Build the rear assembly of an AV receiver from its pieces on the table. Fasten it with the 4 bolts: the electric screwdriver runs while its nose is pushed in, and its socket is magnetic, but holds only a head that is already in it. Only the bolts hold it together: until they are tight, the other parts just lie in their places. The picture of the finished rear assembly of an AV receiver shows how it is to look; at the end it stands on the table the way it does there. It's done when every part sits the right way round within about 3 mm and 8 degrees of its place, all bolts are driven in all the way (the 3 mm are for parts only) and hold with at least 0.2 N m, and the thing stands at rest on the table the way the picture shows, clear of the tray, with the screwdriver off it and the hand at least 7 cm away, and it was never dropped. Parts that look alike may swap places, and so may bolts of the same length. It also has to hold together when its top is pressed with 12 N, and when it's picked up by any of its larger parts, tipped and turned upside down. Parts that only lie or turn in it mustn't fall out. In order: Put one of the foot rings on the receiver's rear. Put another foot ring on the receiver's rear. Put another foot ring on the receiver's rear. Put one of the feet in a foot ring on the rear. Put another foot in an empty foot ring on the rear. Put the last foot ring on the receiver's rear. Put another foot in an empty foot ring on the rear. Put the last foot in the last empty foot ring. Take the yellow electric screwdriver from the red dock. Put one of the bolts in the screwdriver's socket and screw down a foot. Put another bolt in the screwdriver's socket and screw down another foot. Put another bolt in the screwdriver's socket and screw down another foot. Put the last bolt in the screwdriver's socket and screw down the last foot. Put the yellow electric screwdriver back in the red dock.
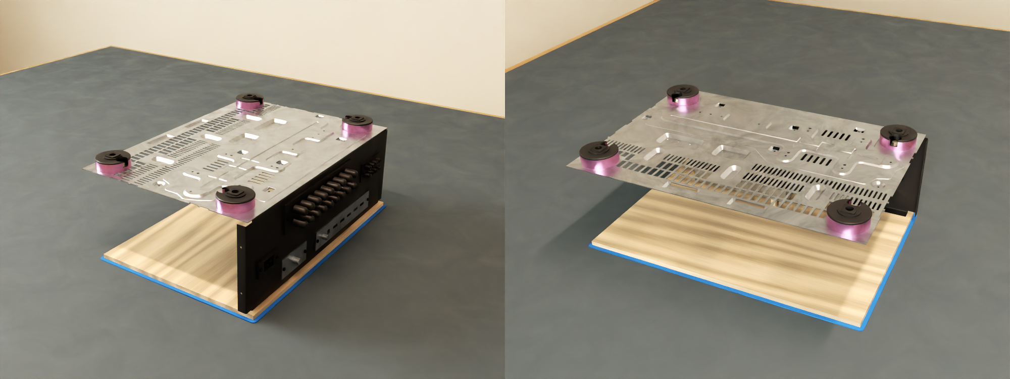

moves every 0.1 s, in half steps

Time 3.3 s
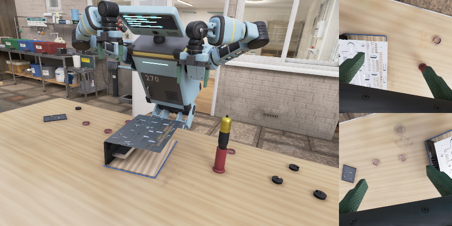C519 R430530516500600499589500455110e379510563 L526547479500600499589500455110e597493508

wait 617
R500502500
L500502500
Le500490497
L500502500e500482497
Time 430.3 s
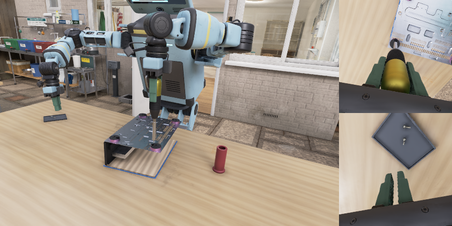C519 R355602525511599494510505599009e357511596 L490546416500600499524501597036e559497450

R466530528509532513500
R474532522508528512500 L500502500
R481528515505524509500
R487524509504518507500
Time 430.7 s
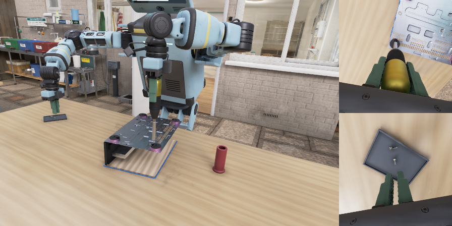C519 R349608530503600498531501595009e357513596 L490546416500600499524501597036e559497450

R494520505503512506500
R499514501
hold
R500500500500500500500
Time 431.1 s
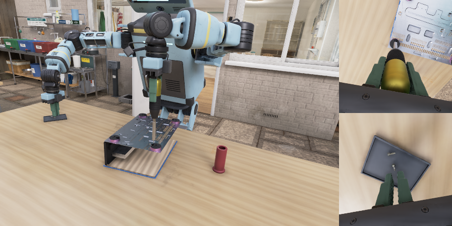C519 R348611530500600500536500593009e357514595 L490546416500600499524501597036e559497450

hold
hold
hold
hold
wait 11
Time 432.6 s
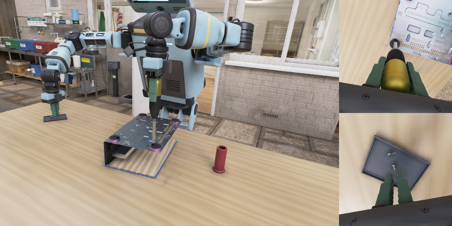C519 R348611530500600500536500593009e357514595 L490546416500600499524501597036e559497450

hold
hold
hold
hold
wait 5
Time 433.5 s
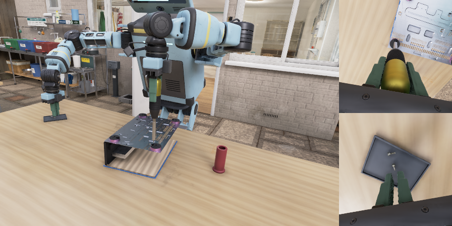C519 R348611530500600500536500593009e357514595 L490546416500600499524501597036e559497450

hold
hold
hold
hold
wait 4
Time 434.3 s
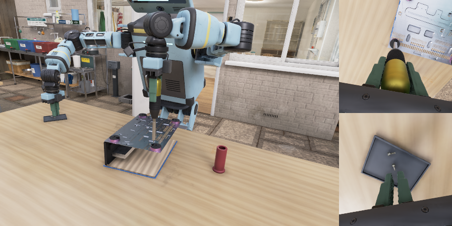C519 R348611530500600500536500593009e357514595 L490546416500600499524501597036e559497450

hold
hold
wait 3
L499500501
L494508503
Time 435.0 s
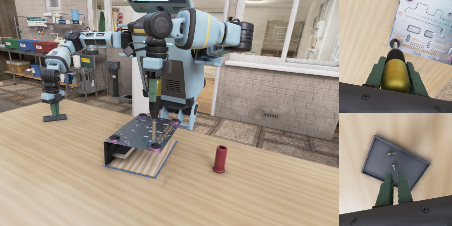C519 R348611530500600500536500593009e357514595 L490547416500600499524501597036e559497450

L491514503
L496512501
L499506501
L501504501
